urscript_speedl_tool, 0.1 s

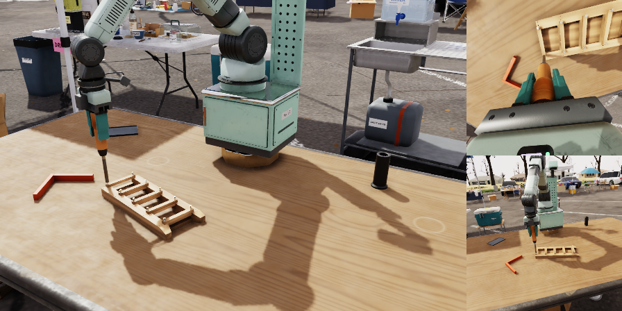R -365 426 1126, 1 100 0, 69 -1 -73, 34. Camera 616, 0 40 92, 100 0 0

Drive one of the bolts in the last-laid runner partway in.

speedl(in_tool([0.000, 0.000, 0.000, 0.00, 0.00, 0.00]), a=5)
rq_move(255)
